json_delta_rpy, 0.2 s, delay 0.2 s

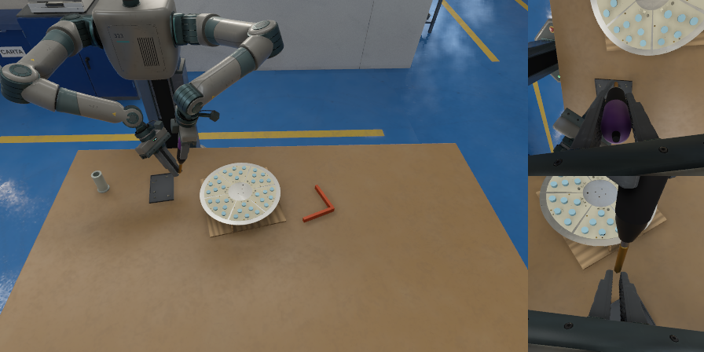R 556 163 114, 25 48 -84, 88 -48 -1, 12. L 589 213 255, -18 -26 -95, 94 24 -24, 35. Base. Camera 1496 467 1109, -67 2 -74, 3 100 0

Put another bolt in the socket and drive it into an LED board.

{"right": {"position": {"x": -3.8, "y": -6.6, "z": 1.0}, "rotation": {"roll": 0.0, "pitch": 0.6, "yaw": -1.0}}, "left": {"position": {"x": 1.1, "y": 3.2, "z": 4.4}, "grip": 0.00}}
